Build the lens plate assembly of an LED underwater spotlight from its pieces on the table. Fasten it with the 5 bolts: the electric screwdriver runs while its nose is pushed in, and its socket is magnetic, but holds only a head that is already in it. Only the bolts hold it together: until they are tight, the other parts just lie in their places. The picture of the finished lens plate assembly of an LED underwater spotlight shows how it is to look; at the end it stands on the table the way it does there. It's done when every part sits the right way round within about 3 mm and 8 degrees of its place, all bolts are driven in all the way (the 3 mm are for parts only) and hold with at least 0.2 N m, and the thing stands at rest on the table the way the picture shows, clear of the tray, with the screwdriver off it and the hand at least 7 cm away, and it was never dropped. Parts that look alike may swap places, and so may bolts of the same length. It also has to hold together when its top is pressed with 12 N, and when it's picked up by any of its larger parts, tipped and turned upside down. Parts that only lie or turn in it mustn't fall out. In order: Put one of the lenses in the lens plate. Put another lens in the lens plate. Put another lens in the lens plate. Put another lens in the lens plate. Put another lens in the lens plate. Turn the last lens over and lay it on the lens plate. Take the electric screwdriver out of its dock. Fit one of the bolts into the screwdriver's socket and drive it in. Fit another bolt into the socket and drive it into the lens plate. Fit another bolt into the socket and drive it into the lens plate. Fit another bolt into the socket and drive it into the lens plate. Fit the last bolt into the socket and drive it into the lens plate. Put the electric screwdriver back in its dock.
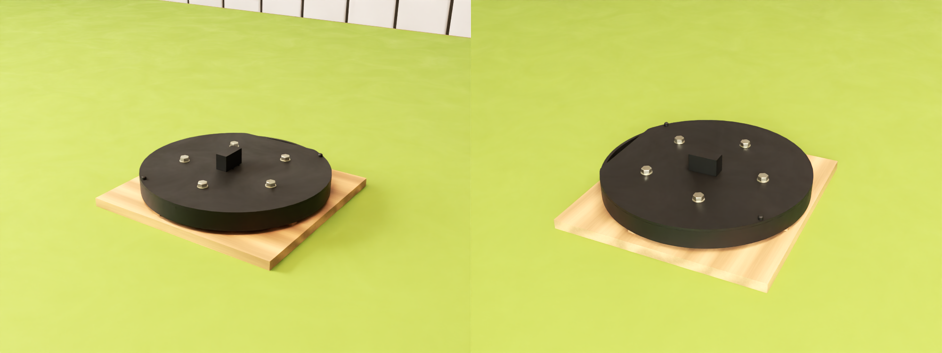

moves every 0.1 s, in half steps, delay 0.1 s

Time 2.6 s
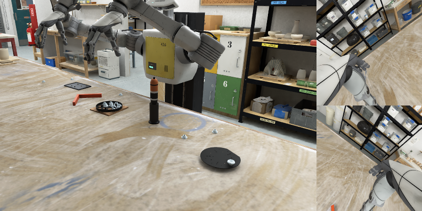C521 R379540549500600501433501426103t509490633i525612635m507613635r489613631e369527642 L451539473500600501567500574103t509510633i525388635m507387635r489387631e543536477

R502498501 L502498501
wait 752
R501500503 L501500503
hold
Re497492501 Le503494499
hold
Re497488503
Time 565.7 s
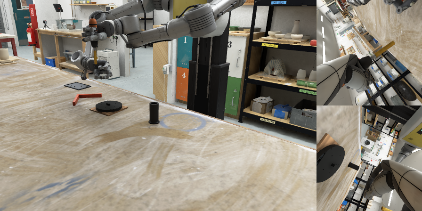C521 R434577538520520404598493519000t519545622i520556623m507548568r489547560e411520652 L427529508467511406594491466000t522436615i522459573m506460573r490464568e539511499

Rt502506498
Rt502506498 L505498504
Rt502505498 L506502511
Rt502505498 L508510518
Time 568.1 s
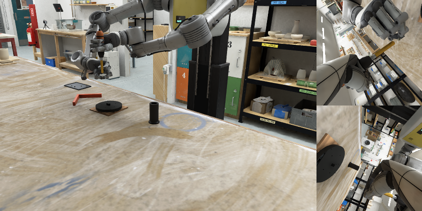C521 R434577538520520404598493519000t519546622i520557623m507548568r489547560e411520652 L430542522467511406594491466000t522436615i521459573m506460573r490464568e536521505

Rt502505497
Rt502506498
Rt502506498 Li501492487
Rt502506498
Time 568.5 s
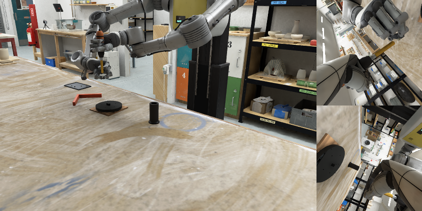C521 R434577538520520404598493519000t519545622i520557623m507548568r489547560e411520652 L430542522467511406594491466000t522436615i521459573m506460573r490464568e536521505

Rt502506498
Rt502506498 Lm499491490r500492489
Rt502505498
Rt502505497
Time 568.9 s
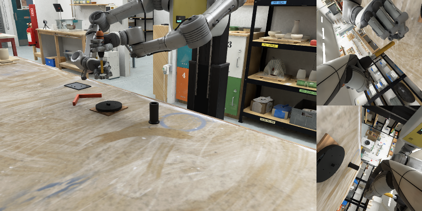C521 R434577538520520404598493519000t519546622i520557623m507548568r489547560e411520652 L430542522467511406594491466000t522436615i522459573m506460573r490464568e536521505

Rt502505497 Lm500491490
Rt502506497
Rt502506497
Rt502506497
Rt502506497
Rt502506497 Lr499492490
Rt502506497
Rt502506497
Rt502506497
Rt502506497
Rt502506497
Rt502506497
Rt502506497
Rt502506497
Rt502506497
Rt502506497 Lr499491490
Rt502506497
Rt502506497 Lm501491490
Rt502506497
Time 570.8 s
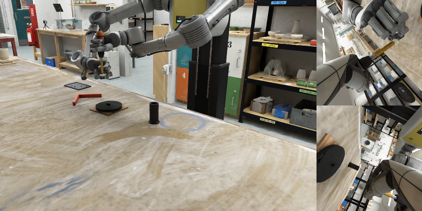C521 R434577538520520404598493519000t519545622i520556623m507548568r489547560e411520652 L430542522467511406594491466000t522436615i522459573m506460573r490464568e536521505

Rt502506497 L502498501501502503500
Rt502506497 L502498501501506503500
Rt502506497 L499500502500510500500m500491490e506488490
Rt502506497 L497502503501516498500
Rt502506497 L494502504503522499500i501492486
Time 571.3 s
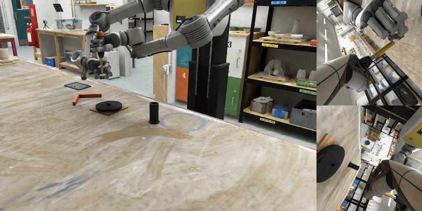C521 R434577538520520404598493519000t519545622i520556623m507548568r489547560e411520652 L429543522462510408592492461000t522436615i522459573m506460573r490464568e538520504

Rt502506497 L492502503502526501500
Rt502506497 L492502503502526501500
Rt502506497 L493502506500528500500
Rt502506497 L493500506500526500500e518482482
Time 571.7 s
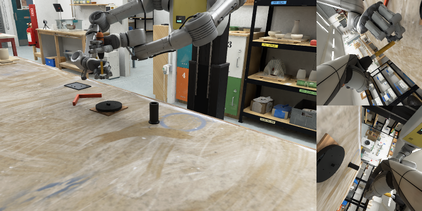C521 R434577538520520404598493519000t519545622i520556623m507548568r489547560e411520652 L426544523447511416584492446000t522436615i522459573m506460573r490464568e543518500

Rt502506497 L494500504503524499500
Rt502506497 L497498503503518499500m499491490
Rt502506497 L499498502502512501500
Rt502506497
